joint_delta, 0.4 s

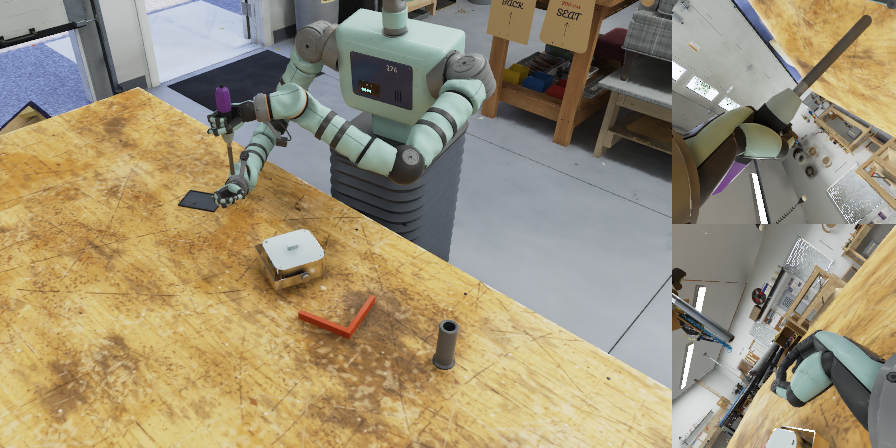R joints 14 28 -19 95 -3 16 124, 544 -151 149, 36 89 27, 93 -37 0, 0, tips 15 33 90, 16 43 91, 5 37 59. L joints 75 13 -45 91 31 -52 -35, 591 -163 367, 98 -18 -9, 18 98 6, 0, tips 30 -54 86, 16 -30 60, 5 -29 59. Torso joints 227. Base. Camera 1424 748 1026, -65 -45 -61, -56 83 0

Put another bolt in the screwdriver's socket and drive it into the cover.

Rt500501499i500499500m500500500 L484510499501495535492500t498490493i502491483m500491488 B500500500
